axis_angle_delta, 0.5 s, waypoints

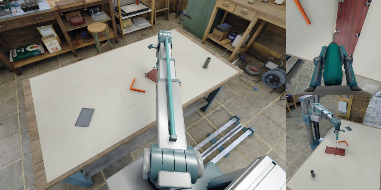R 628 -403 220, 3 3 -100, 40 -92 -2, 28. Base. Camera 18 130 902, 51 -33 -79, -54 -84 0

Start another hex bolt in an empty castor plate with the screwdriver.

position: 1.6 -12.7 -1.6; rotation: 0.06 -0.09 -0.99 7.8; gripper: 0.0
base: 0.0 0.0 0.0
